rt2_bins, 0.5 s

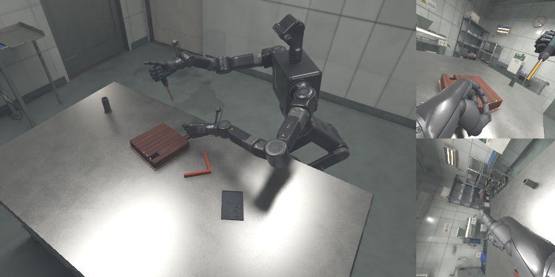R 762 17 364, 36 92 18, 89 -27 -38, 0, tips 66 95 80, 22 47 73, 5 45 73, -12 43 72, -29 48 74. L 618 119 105, 46 -77 -44, -89 -40 -21, 0, tips 18 -40 106, 20 -53 107, 7 -45 64, -10 -43 57, -22 -42 52. Base. Camera 641 1258 1059, -9 -73 -68, -99 11 1

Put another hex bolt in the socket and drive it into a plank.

0 129 119 135 136 135 130 255 128 128 128 128 128 128 128 128 128 128 128 128 128 128 128 144 82 135 97 147 175 255 128 128 128 128 128 128 128 128 128 128 128 128 128 128 128 128 128 128
